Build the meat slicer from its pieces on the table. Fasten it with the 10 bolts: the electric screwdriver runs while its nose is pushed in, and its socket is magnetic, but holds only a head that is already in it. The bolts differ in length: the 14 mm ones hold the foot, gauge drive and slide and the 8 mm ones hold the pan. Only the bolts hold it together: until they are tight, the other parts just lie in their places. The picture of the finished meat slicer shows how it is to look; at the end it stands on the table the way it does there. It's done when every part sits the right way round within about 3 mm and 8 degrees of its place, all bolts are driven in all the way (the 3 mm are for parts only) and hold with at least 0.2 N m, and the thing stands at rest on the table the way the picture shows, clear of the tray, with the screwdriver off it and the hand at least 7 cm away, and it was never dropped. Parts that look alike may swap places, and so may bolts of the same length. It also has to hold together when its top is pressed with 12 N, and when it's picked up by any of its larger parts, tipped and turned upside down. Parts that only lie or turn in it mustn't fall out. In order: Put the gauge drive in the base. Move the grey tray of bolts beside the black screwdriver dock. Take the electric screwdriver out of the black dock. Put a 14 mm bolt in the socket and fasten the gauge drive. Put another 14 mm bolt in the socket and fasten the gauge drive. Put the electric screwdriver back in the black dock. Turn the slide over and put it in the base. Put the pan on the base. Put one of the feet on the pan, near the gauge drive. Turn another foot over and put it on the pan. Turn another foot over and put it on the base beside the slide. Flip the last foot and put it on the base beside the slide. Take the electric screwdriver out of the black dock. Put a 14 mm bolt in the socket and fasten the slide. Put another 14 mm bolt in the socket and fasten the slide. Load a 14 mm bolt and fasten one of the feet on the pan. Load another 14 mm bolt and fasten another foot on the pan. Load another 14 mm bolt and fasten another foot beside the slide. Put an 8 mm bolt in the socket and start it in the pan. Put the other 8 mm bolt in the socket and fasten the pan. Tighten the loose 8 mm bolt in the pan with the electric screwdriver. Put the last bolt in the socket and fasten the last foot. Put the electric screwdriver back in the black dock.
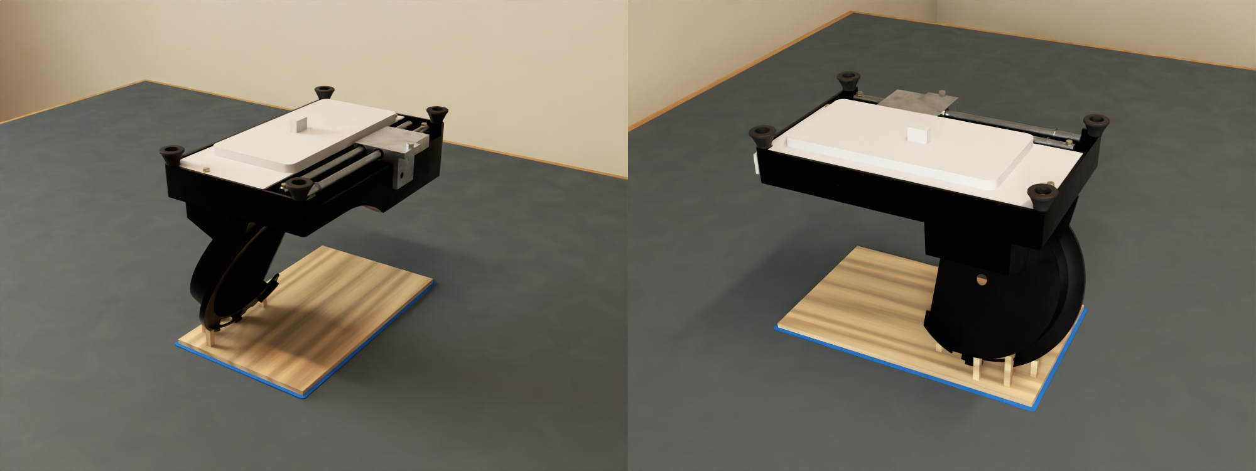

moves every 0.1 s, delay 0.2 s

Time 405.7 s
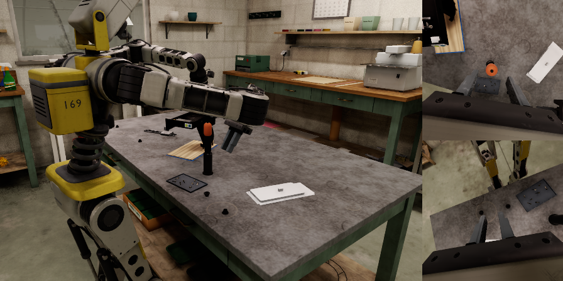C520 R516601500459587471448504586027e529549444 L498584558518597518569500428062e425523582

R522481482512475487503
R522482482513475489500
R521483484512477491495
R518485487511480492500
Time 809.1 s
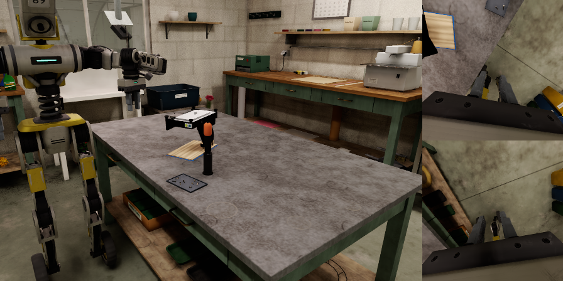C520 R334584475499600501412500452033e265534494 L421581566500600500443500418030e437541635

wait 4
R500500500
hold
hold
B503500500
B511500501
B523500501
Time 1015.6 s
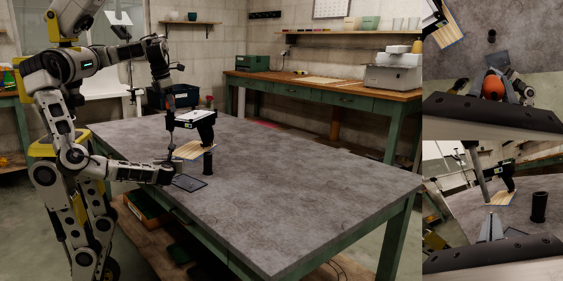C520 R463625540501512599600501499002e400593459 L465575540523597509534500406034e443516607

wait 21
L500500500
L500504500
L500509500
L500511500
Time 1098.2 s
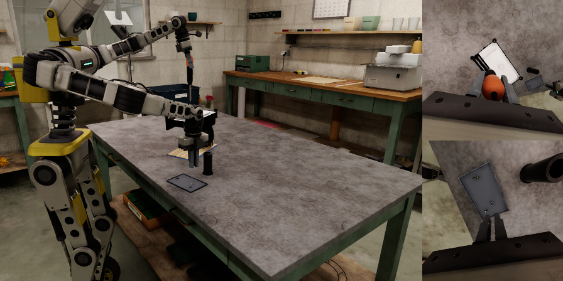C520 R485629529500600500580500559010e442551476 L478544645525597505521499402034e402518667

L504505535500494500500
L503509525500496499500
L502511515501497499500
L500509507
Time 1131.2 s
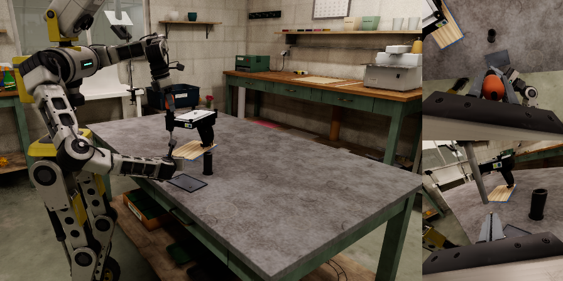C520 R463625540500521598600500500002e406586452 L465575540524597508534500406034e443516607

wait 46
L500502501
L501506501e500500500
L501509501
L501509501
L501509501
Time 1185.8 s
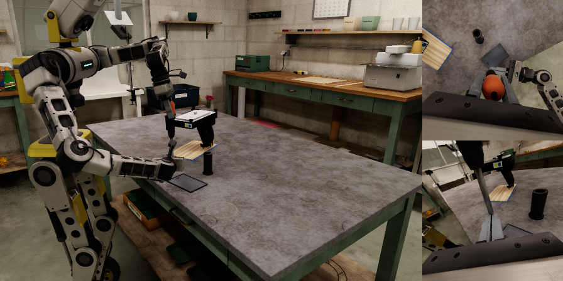C520 R463625540500521598600500500002e406586452 L465581539525597497488500401034e443519612

L499499498500528501500
L499499498500524500500
L499499499500519500500
L500500500500505500500e500498500
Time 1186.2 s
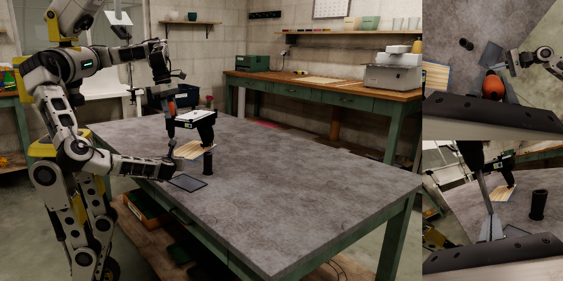C520 R463625540500520598600500500002e406586452 L465582539522597486447500415034e442521617

L500500501500488500500
L500500501500482500500
L500501501500484500500
L500500501500489501500
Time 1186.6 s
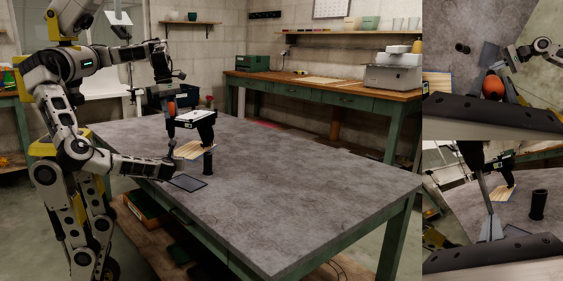C520 R463625540500521598600500500002e406586452 L465582539521597485441500419034e442521618

L500500500
hold
L499500500500500500500
hold
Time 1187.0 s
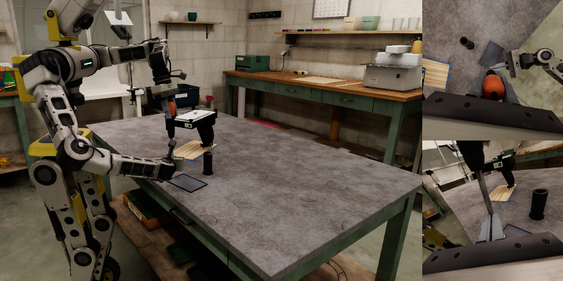C520 R463625540500521598600500500002e406586452 L465582539523597488455500410034e442521616

L500500500
hold
hold
hold
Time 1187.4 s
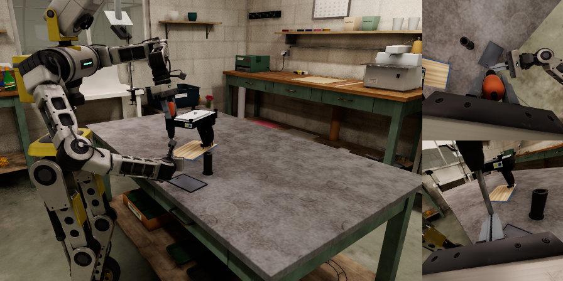C520 R463625540500521598600500500002e406586452 L465582539523597488455500410034e442521616

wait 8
R500500500500500500515
R500500500500500500512
hold
hold
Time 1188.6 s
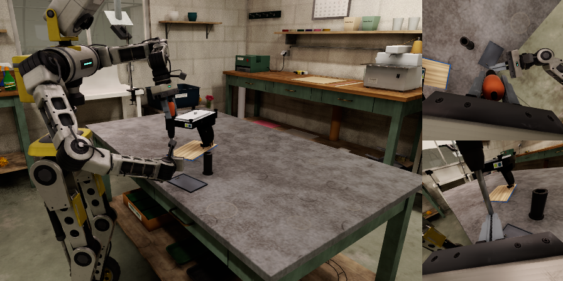C520 R463625540500521598600500500007e406586452 L465582539523597489455500410034e442521616

hold
hold
L500498500
L500497500
L500495500
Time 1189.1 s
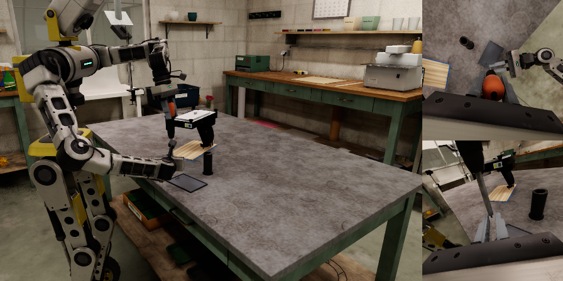C520 R463625540500521598600500500014e406586452 L465582539523597489455500410034e442521616

L500492501
L500490501
L500489500
L500489500
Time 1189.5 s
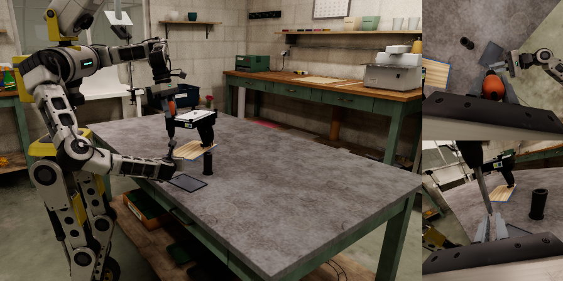C520 R463625540500521598600500500014e406586452 L465580539523597488455500410034e442520616

L500490499
L500493499
L499496500
hold
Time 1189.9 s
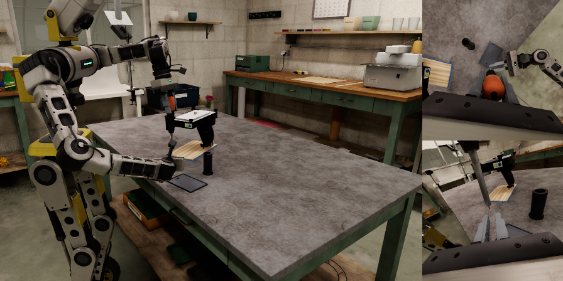C520 R463625540500521598600500500014e406586452 L465576539523597488455500410034e442518616

hold
hold
hold
hold
hold
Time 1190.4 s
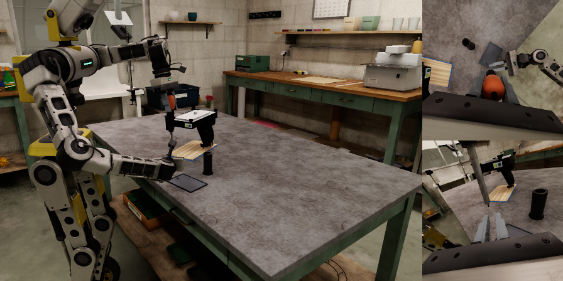C520 R463625540500521598600500500014e406586452 L465575539523597489455500410034e442518616

hold
hold
hold
hold
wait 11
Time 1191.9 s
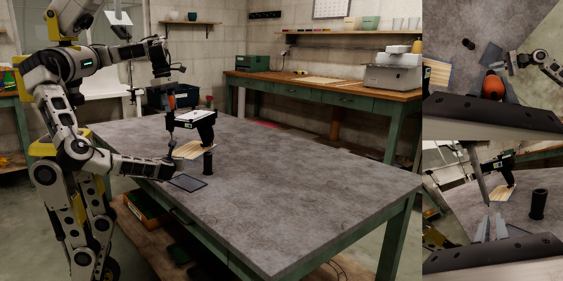C520 R463625540500521598600500500014e406586452 L465575539523597489455500410034e442518616

hold
hold
hold
hold
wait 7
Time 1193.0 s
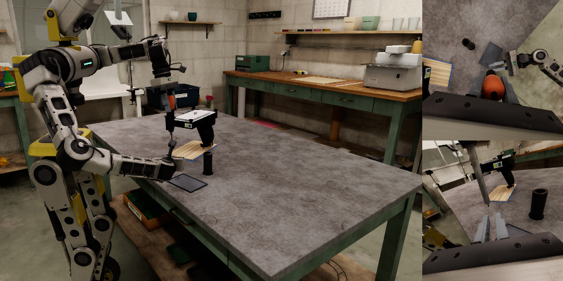C520 R463625540500521598600500500014e406586452 L465575539523597489455500410034e442518616

hold
hold
hold
hold
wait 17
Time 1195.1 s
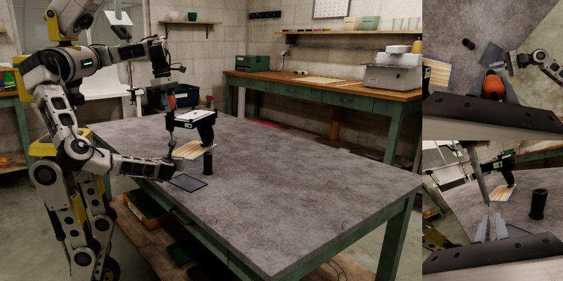C520 R463625540500521598600500500014e406586452 L465575539523597489455500410034e442518616

L500498500
R499500500498497500500 L500496504500499500500
R498500501496494500500 L500492509500497500500e496493507
R497501501492489499500 L499487517500494500500
R497503500488484498500 L498482525500491500500
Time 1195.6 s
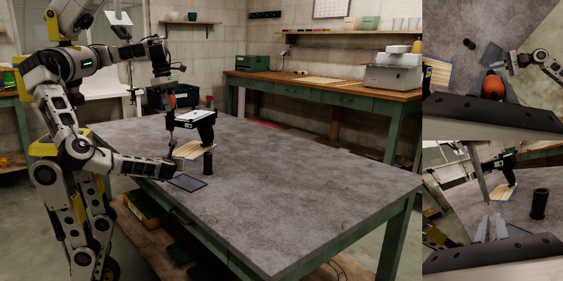C520 R463625540497523597600500503014e407585452 L465574540523597489457500410034e442518617

R497503499485479497500 L499479532500488500500
R496504498484477495500 L499480537500487500500
R496504497484476494500 L499481539500487500500e484490529
R495504497484475493500e529479523 L498483540500487500500
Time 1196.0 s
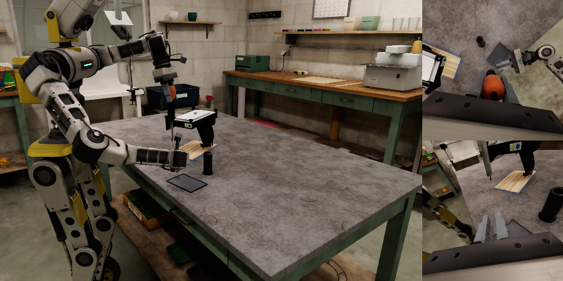C520 R461627540474541587596499529014e417581455 L464567552524597492471500404034e438513625

R496503497486475491500 L498485541501487500500
R498503497488475491503 L498486542501486500500
R499503497489474490500 L498487542500486500500
R499502497490474489496 L498488542500487500500
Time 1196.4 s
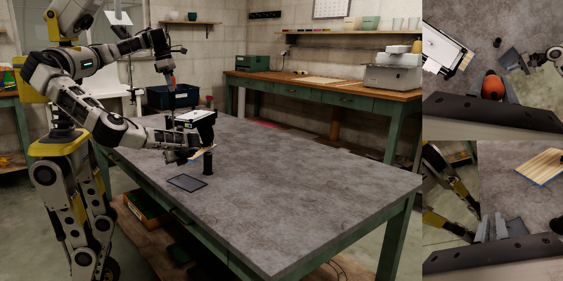C520 R460628538451562561578499563014e429572464 L464560570525597498491500400034e430510639

R499502496491474489500 L497488542500487500500
R501501496493474489500 L497488542500487500500
R502501497495474488500 L497488542500487500500e475501522
R502502497496474488500e508488513 L497488540501487500500
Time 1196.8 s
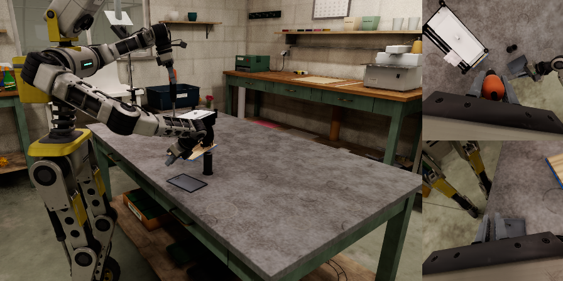C520 R459629537445578530547499588013e436566475 L462555589525597503511500401034e421511651

R501501498497473489500 L497492535501488500500
R502500498499473489503 L498497528500491500500
R503501498500472489500 L500503519500494500500
R504501498501472490500 L500506510500497500500
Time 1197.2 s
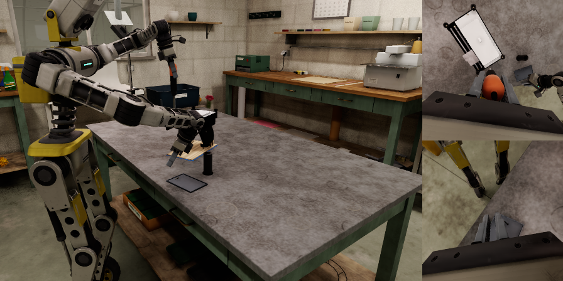C520 R460630536453588504507499600013e439561482 L461551605524597508529500404034e410512660

R504500500502473491500 L500506504
R503500501503473491503e504491500 L499504501
R503501501503472492503 L499502500
R503500500503472494495
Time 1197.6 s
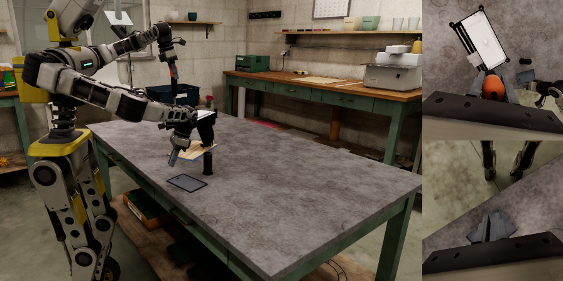C520 R462630535468594489465499594015e440559483 L461554610524597508533500406034e407514663

R502500501504472495500
R502500501505473495500
R502500502505472496500
R503499502505471496500
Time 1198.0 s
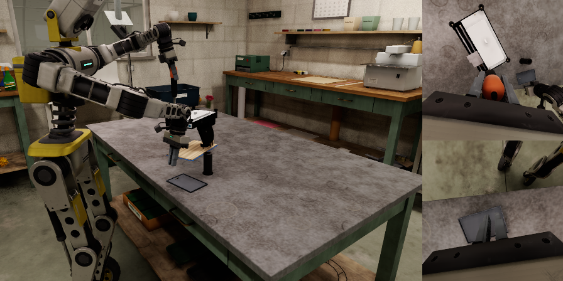C520 R463631536484597485429499570011e441556482 L461554610524597508533500406034e407515663

R502499502505471497500e501493494
R501499503505471498500
R502499503504471499500
R502500502504470500500
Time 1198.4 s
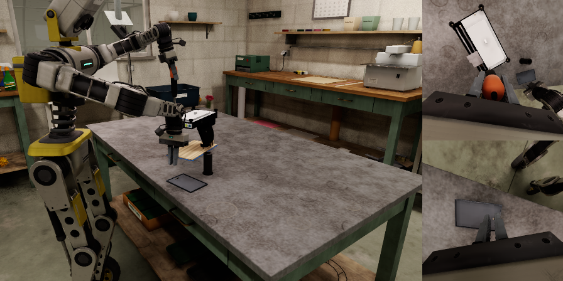C520 R464630537495599488406499533011e442554479 L461554610524597508533500406034e407514663

R501499503504470500500
R501499503504470500500
R501500502503470500500
R501500502502471501500e502495498
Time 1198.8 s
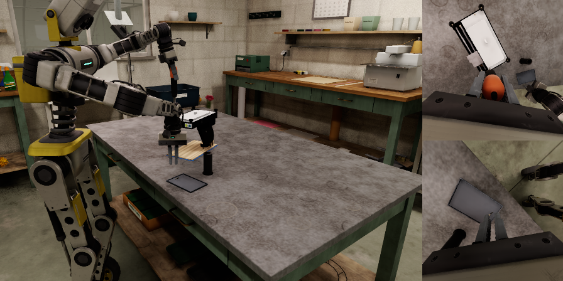C520 R464630538500600493401499487011e442553477 L461554610524597508533500406034e407514663

R500500502502470501500
R500499503502470501500
R500500502501470501500
R500500502501470501500
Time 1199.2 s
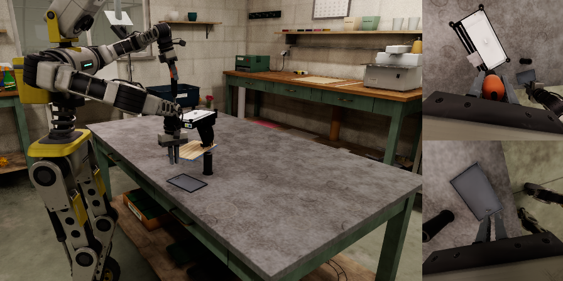C520 R465630539501600498417500445011e442551476 L461554610524597508533500406034e407515663

R500500502501470501500
R500499502501470501500e501495502
R500499502500470501500
R501499502500470500500 L500499500
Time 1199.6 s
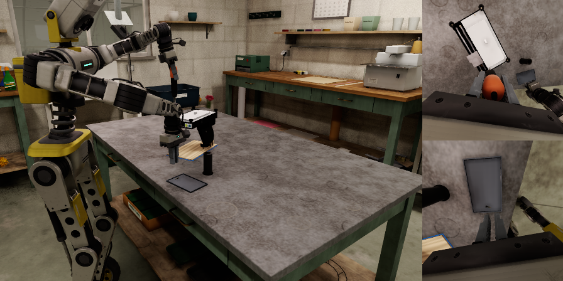C520 R465630540500600500450500413011e442551476 L461554610524597508533500406034e407515663

R501500502500470500500
R501499502500470500500
R500499501500471500500
R500499501500471500500
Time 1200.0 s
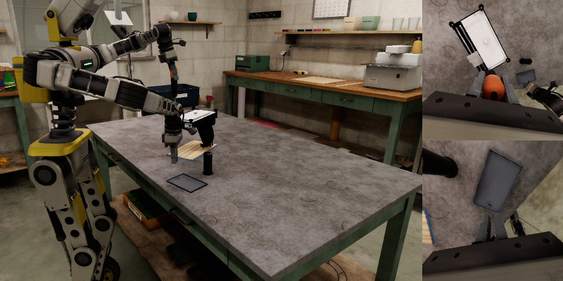C520 R465630541500600500494500400011e443549477 L461554610524597508533500406034e407514663

R500500501500474501500e502496502
R500500501500478501500
R501499501500485500500
R500499501500491500500
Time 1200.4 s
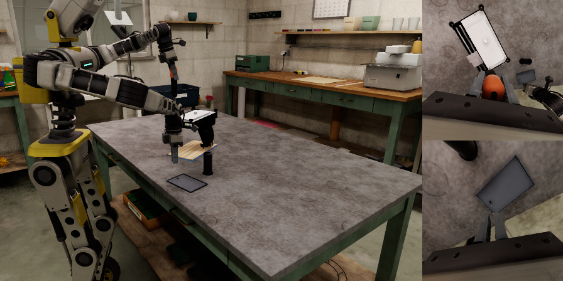C520 R465630541499600500535500406011e443548478 L461554610524597508533500406034e407515663

R500500500500496500500
hold
hold
hold
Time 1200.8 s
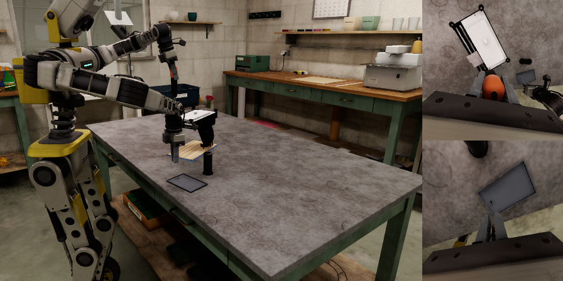C520 R466629541499600500546500411011e443548478 L461554610524597508533500406034e407515663

hold
hold
hold
hold
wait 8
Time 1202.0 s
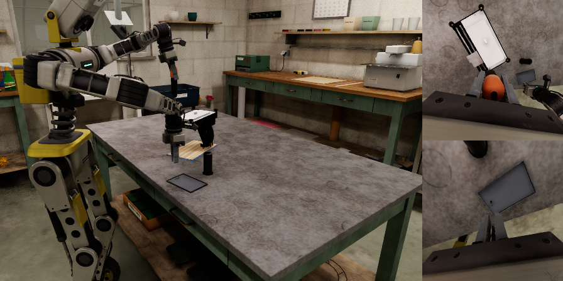C520 R465629541499600500546500411011e443548478 L461554610524597508533500406034e407515663

hold
hold
hold
hold
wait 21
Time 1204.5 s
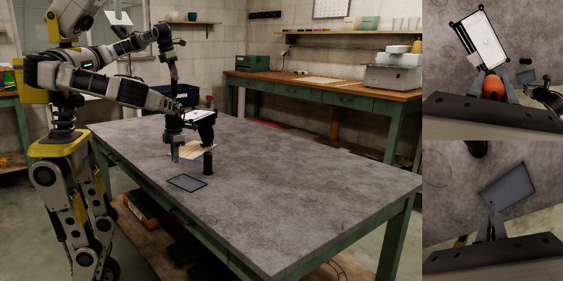C520 R465629541499600500546500411011e443548478 L461554610524597508533500406034e407515663

hold
hold
hold
hold
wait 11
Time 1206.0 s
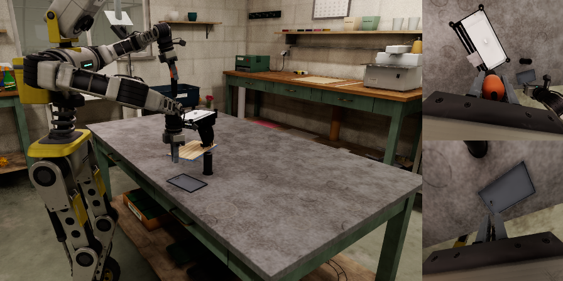C520 R465629541499600500546500411011e443548478 L461554610524597508533500406034e407515663

hold
hold
hold
hold
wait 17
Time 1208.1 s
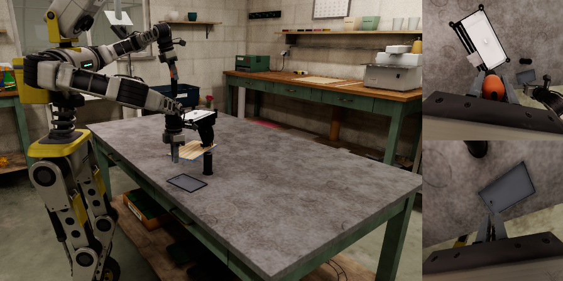C520 R465629541499600500546500411011e443548478 L461554610524597508533500406034e407515663

hold
hold
hold
hold
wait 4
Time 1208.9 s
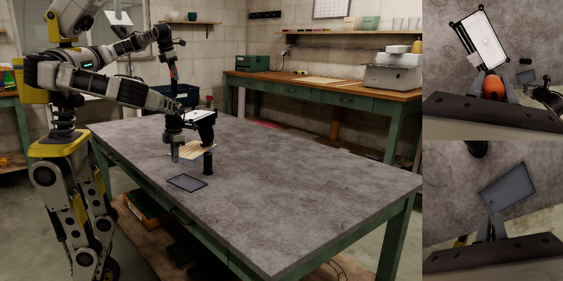C520 R465629541499600500546500411011e443548478 L461554610524597508533500406034e407515663

hold
hold
hold
hold
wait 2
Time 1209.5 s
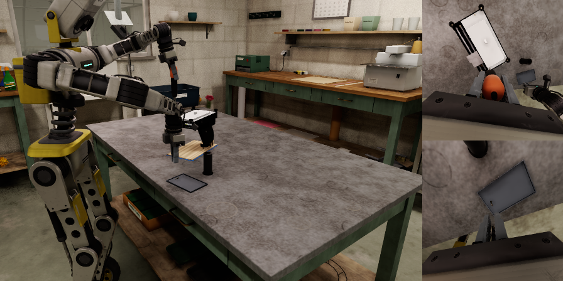C520 R465629541499600500546500411011e443548478 L461554610524597508533500406034e407515663

hold
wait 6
R500502500 L500500500
R500509500 L500504500
R500518501501499500500 L499508500
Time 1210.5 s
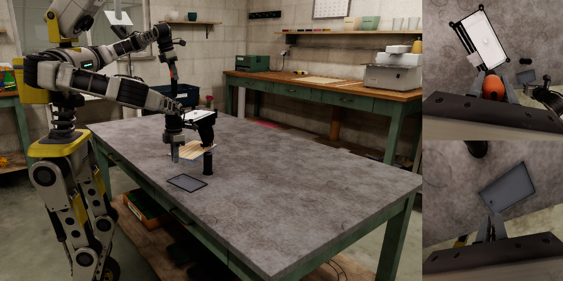C520 R465629541499600500546500411011e443548478 L461554610524597508533500406034e407515663

R500527502 L499510500e499500501
R499531501500499499500 L500509499
R500528500500499499500 L500506499
R500523499 L499504500
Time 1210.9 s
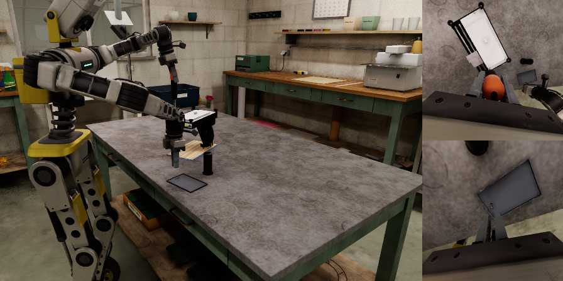C520 R466637542499600501546501411011e442552480 L461558610524597508533500406034e407516663

R500515498 L499502500
R500509499 L500501500
R500505500 L500501500
R499503501
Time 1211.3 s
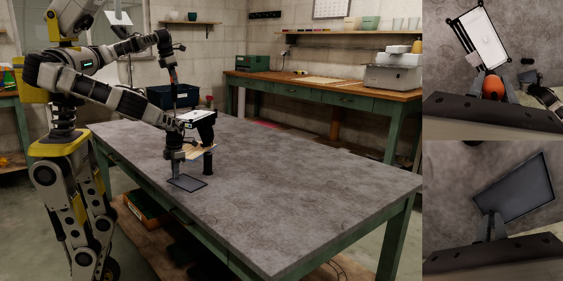C520 R465647542499600500547501412011e441558483 L461560610524597508533500406034e407516664

hold
hold
R500501501500500500503
R500501500500500500503
R499501501501500500496
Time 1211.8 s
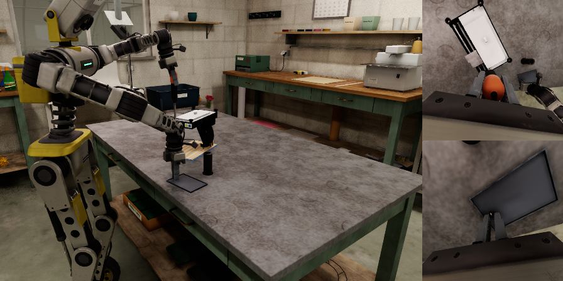C520 R465649542500600500547501412010e440559483 L461561610524597508533500406034e407517664

R499501501500500500495
R500501500500500500500
hold
R501501499 L500499500
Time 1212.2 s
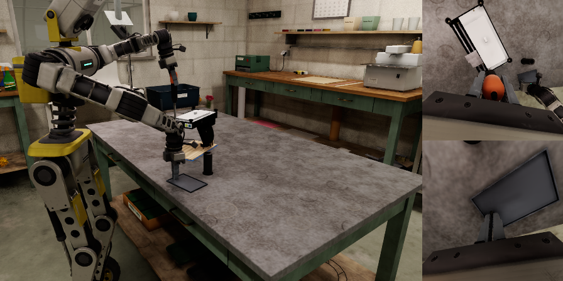C520 R465649542500600501547501412005e440559483 L461561610524597508533500406034e407517664

R503501498
R505500498
R507500497
R505501498
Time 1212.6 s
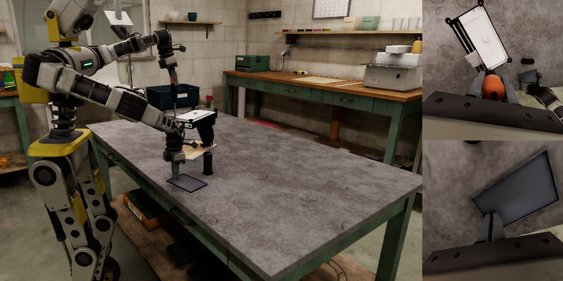C520 R465649542499600501548501412006e440559483 L461561610524597508533500406034e407517664

R502500499
hold
R501499500500500500504
R501498500
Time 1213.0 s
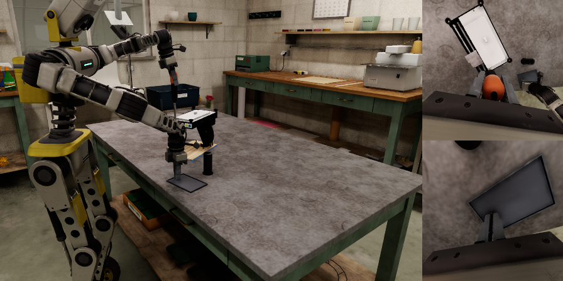C520 R467649541499600501547501412005e440559483 L461561610524597508533500406034e407517664

R500495500
R499487499
R499478499e505485494
R499469500
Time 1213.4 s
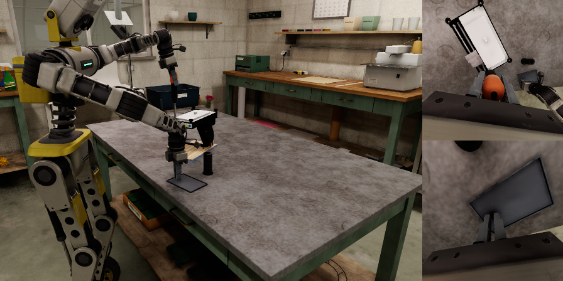C520 R468648541499600501547501412008e441558483 L461561610524597508533500406034e407517664

R499465500499500500500
R500470500
R501479499
R500490499
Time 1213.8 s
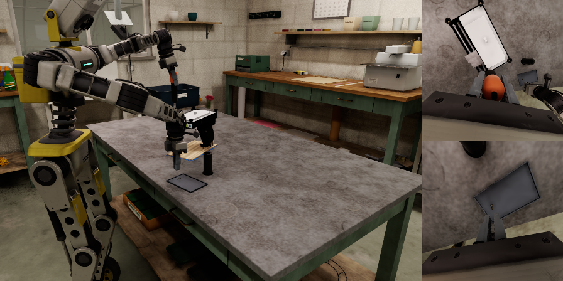C520 R467635541500600500547500412008e443551479 L461561610524597508533500406034e407517664

hold
hold
hold
hold
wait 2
